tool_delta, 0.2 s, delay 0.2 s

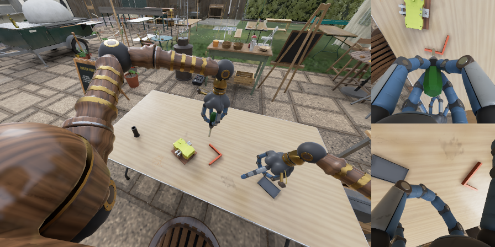R 426 700 311, -21 96 19, -34 -25 90, 0, tips 0 -7 163, 136 0 165, -1 8 163, -136 0 166. L 153 502 514, -1 100 -2, -11 2 99, 25, tips 0 22 178, 22 0 179, 0 -23 178, -22 0 178. Base. Head 23 46. Camera 1633, 0 72 69, 100 0 0

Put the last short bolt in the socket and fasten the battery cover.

R525531512464524531500t500502499i500500500m500498499r496500496 L500500499500500500485t502474483i461501473m499539472r538500474 B500500500 E499500
